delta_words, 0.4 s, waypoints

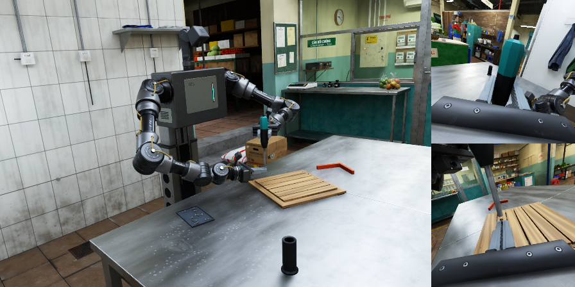R 178 492 1361, 94 10 32, 32 0 -95, 2. L 186 330 1356, -19 1 -98, -98 0 19, 32. Base. Camera 588, -2 25 97, 100 7 0

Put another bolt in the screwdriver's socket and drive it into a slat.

R right 0 open 1 L down 5 away 1 tipaway 0 close 32 B500500500
